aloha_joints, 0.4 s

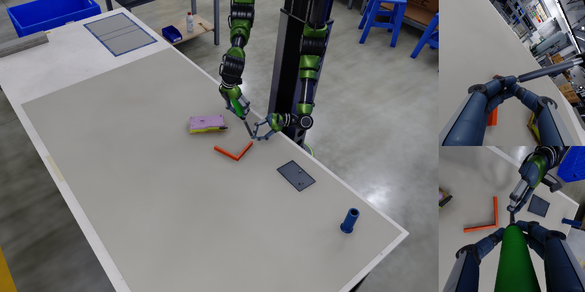R joints -44 34 57 -12 -98 -71, 475 220 985, -22 39 -89, -35 82 45, 15, tips 0 -16 145, 12 15 146, -12 16 146. L joints 45 -9 53 105 -91 -1, 434 272 864, 94 -13 -31, 12 -74 66, 0, tips 0 0 142, 12 -1 144, -12 -1 144. Torso joints 794. Base. Camera 1246 1074 1995, -42 -55 -73, -79 61 0
[0.777, -0.158, 0.925, 1.828, -1.587, -0.009, 0.00, 0.000, 0.000, 0.142, 0.012, -0.001, 0.144, -0.012, -0.001, 0.144, -0.775, 0.597, 0.995, -0.207, -1.709, -1.244, 0.12, 0.000, -0.016, 0.145, 0.012, 0.015, 0.146, -0.012, 0.016, 0.146, 0.794, 0.000, 0.000, 0.000]

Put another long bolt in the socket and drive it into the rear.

[0.777, -0.161, 0.929, 1.829, -1.587, -0.009, 0.00, 0.000, -0.022, 0.126, 0.012, 0.017, 0.133, -0.012, 0.017, 0.134, -0.786, 0.520, 1.118, -0.252, -1.553, -1.510, 0.00, 0.000, 0.006, 0.135, 0.012, 0.000, 0.140, -0.012, -0.005, 0.136, 0.795, 0.000, 0.000, 0.000]
